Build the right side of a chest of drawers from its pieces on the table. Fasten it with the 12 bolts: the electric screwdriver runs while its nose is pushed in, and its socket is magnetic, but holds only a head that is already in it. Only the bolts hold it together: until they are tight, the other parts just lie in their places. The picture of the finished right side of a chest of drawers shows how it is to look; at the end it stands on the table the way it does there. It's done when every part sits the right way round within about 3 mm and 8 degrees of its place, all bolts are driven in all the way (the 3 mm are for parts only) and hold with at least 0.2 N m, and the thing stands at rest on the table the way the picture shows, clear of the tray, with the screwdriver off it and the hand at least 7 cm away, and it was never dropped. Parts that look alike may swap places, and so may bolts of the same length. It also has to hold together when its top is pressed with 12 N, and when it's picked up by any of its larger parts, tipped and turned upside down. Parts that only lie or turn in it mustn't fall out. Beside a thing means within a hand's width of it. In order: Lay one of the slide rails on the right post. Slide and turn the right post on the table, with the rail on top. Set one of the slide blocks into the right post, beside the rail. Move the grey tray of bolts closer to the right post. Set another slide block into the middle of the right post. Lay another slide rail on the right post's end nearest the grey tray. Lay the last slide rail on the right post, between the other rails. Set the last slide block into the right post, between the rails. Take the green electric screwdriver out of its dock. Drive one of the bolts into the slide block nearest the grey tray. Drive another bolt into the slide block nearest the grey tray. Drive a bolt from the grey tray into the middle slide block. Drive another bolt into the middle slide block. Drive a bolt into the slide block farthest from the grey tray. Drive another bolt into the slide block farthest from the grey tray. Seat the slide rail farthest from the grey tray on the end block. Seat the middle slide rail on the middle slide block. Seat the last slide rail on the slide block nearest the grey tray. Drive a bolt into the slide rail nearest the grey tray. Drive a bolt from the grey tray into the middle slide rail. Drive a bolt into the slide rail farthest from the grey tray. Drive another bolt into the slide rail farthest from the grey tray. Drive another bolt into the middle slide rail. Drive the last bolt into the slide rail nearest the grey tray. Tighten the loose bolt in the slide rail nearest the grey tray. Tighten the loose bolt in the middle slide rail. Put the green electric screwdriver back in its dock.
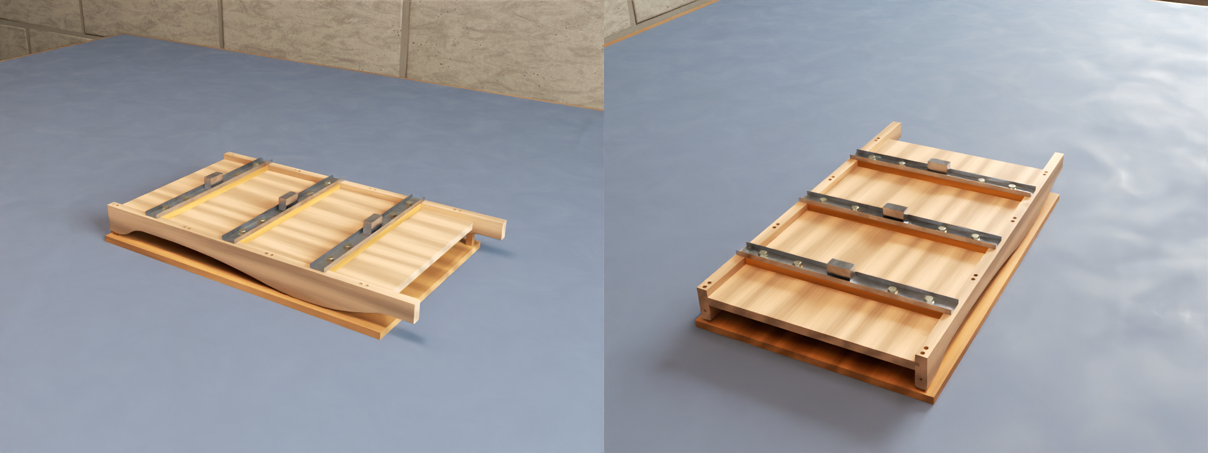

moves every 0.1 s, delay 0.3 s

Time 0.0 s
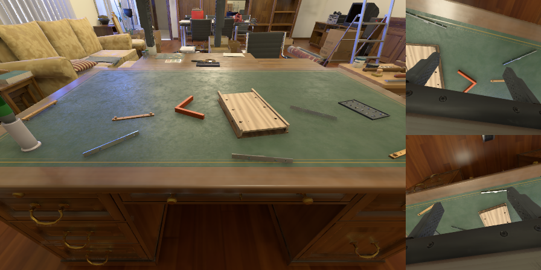C539 R567503296500600500400500499110e605477241 L492517336500600500400500499110e444494293 E500538

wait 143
R500497500 L500497500
R500490500e500490500 L500490500e500490500
R500483500e501481500 L500482500e499482500
R500477500e501475500 L500477500e498476501
R500473500e501473500 L500474500e499473500
R500470500e501469500 L500470500e499469501
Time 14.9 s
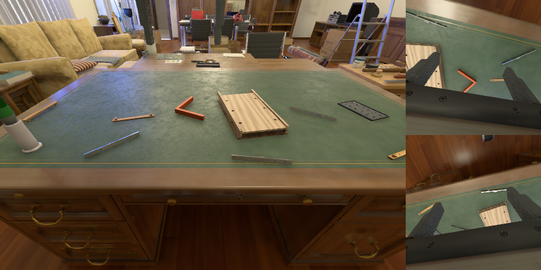C539 R567503296500600500400500499110e604478241 L492516336500600500400500499110e445495292 E500538

R500469499e502466500 L500468500e498467502
R500469500e504464500 L500468500e497466504
R500471500e506464500 L501471500e495467506
R500476500e508466501 L501476501e494470507
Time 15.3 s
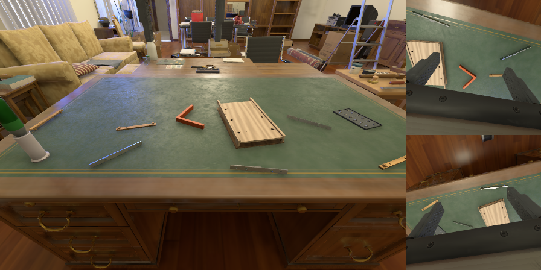C539 R567501296500600500400500499110e604478241 L492514336500600500400500499110e445494292 E500538

R500482500e509470501 L501481501e493475508
R500489500e509477501 L501488501e492483509
R500495501e508486501 Le493491508
hold
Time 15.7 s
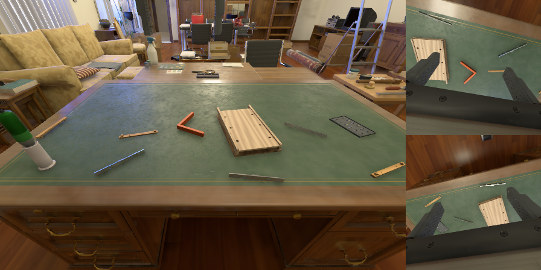C539 R567499296500600500400500499110e602477241 L492513336500600501400500499110e446492291 E500538

hold
hold
L500498499
hold
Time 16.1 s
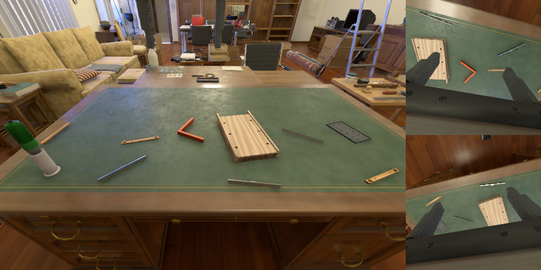C539 R567504296500600500400500499110e605477241 L493518336500600500400500499110e444495293 E500538

E500506
E500523
E500543
E500550
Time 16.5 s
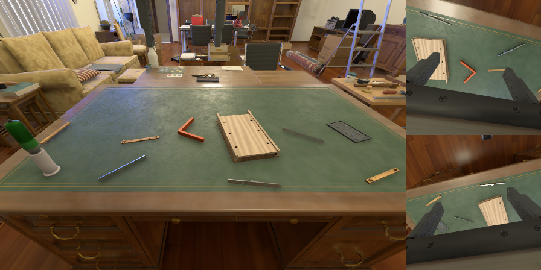C539 R567503296500600500400500499110e605477242 L492517336500600500400500499110e444494293 E500538

E500537
hold
hold
hold
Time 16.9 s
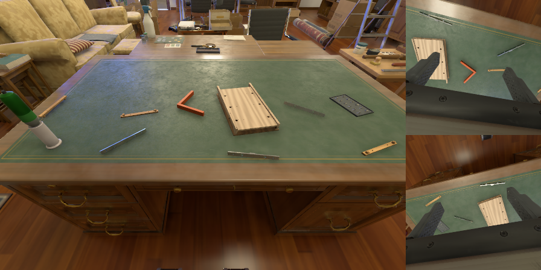C548 R567500297500600500400500499110e604474243 L493514337500600500400500499110e444491294 E500547

hold
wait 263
L497502499500499500500
L492505498500497500500e488497497
L485510495500494500500e476494494
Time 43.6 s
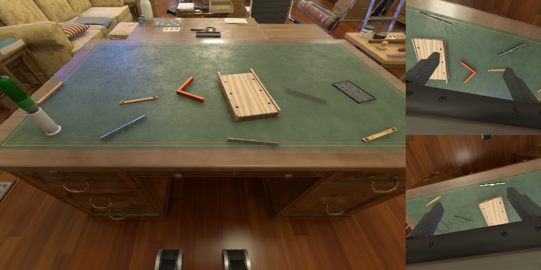C550 R567499298500600500400500499110e604473243 L493513338500600500400500499110e444490295 E500550

L477515492500491500500e465493490
L468521489500487500500e457493486
L462526486500484500500
L459529484500483499500
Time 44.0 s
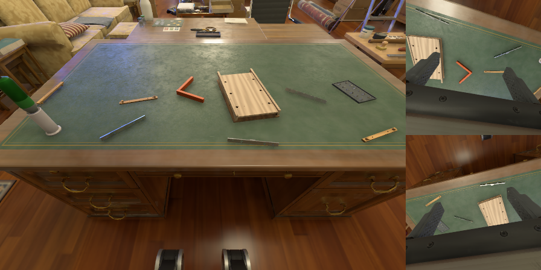C550 R567499298500600500400500499110e604473243 L488516336500600500400500492110e439489294 E500550

L457530484499483500500e452511483
L457529484499483500500
L458528483500483500500
L457529483500483500500
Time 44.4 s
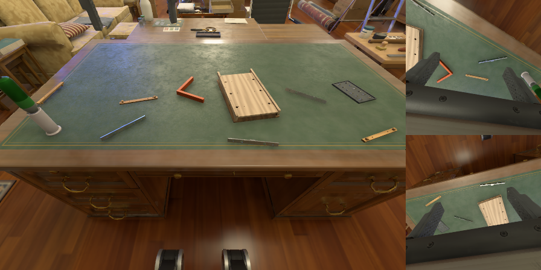C550 R568499298500600500400500499110e605473243 L471528330500600501405500469110e418489288 E500550

L456530483499483500500
L459528484499484500500e467518475
L465525487500486500500
L474519491500489501500
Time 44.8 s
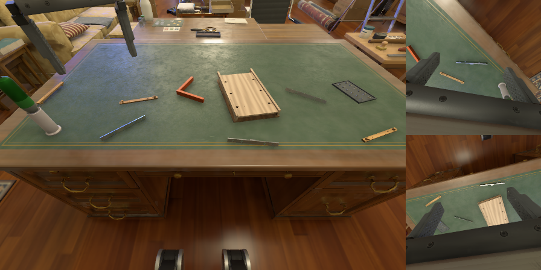C550 R567499298500600500400500499110e604473243 L453540322500600500416501445110e399496278 E500550

L483514495499493501500
R500500500 L491508498499496500500
L496503499
hold
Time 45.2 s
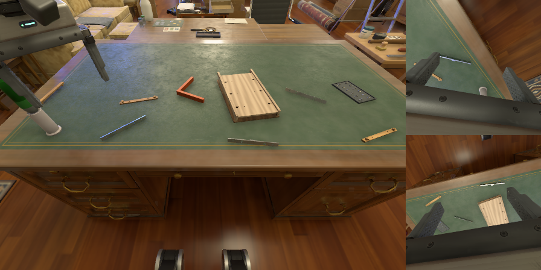C550 R568499298500600500400500499110e605473243 L439551317500600500428500430110e387504268 E500550

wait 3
R501500500500501500500
R503501499500502500500
R507501499501505501500
R511502498501507502500
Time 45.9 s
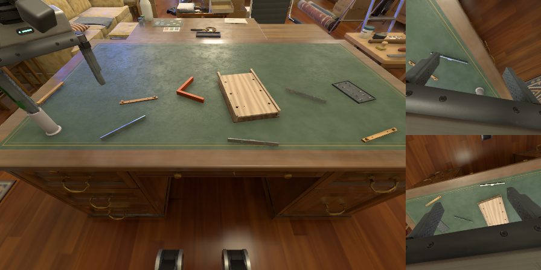C550 R567499298500600500400500499110e604473243 L437552317500600499430500429110e386505267 E500550

R514503498501510502500e506505490
R517504497501512502500
R519504496501514503500e509507486
R522506495501516504500
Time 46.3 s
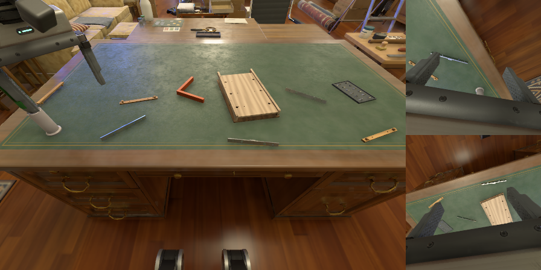C550 R570500297499600501400499506110e607474242 L437552317500600499430500429110e386505267 E500550

R524509494501518505500e513512483
R525512494500519506500
R525514493499520507500e514517483
R525517493499521508500
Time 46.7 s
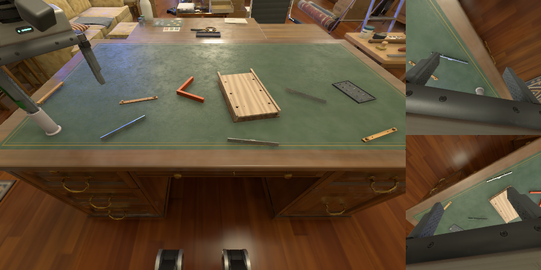C550 R579502296494600504404494526110e611478236 L437552317500600500430500429110e386505267 E500550

R523520493498521508500e515523484
R521524494497521509500
R517527495496521510500e515527488
R514529497495521511500
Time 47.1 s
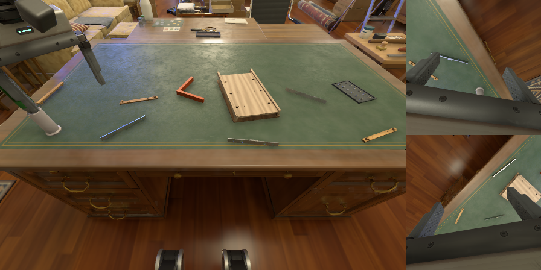C550 R591509293483598507420483557110e619489227 L437552317500600499430500429110e386505267 E500550

R509532498493519512500
R503534500492518512500e513533499
R497534503491516511500e512533503
R491534505490514510500e511533508
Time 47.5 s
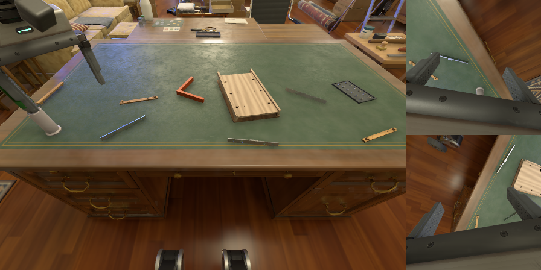C550 R597519291472596507442477578110e624498223 L437552317500600499430500429110e386505267 E500550

R486533507489513509500e509532512
R483530508489512508500e507531516
R479527510489511507500e506529520 Le500497499
R477523513489510505500
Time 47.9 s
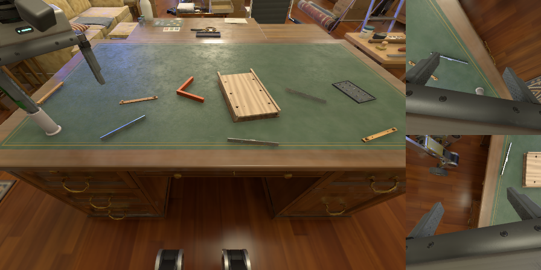C550 R596534292457590504467481592110e630513224 L437552317500600499430500429110e386505267 E500550

R476519515490509502500
R477517515490508500500
R477513516491508498500e498513530
R478510516492508496500e497505529 L500500500e500500500
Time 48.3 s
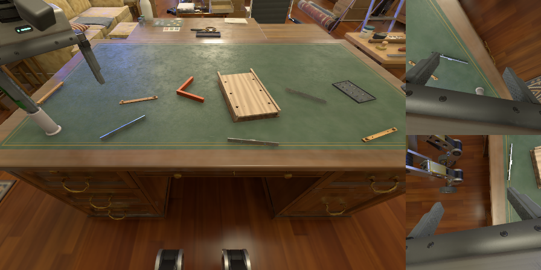C550 R587546296448585497485494599110e632525233 L437552317500600500430500429110e386505267 E500550

R478508515493508494500
R477504516493509492500e494494533
R478502516494509490500e492486531 Le500499500
R483504513495508490500e492486525
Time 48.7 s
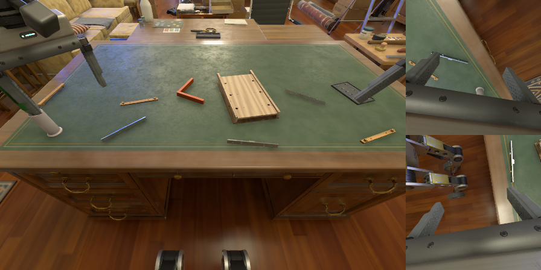C550 R578554303449585491496508600110e632532245 L437553317500600500430500429110e386505267 E500550

R486502512497508489500e491485523
R488500511498508488500e491482520
R491500509499509488500e491483517
R494499509500509489500e491481514
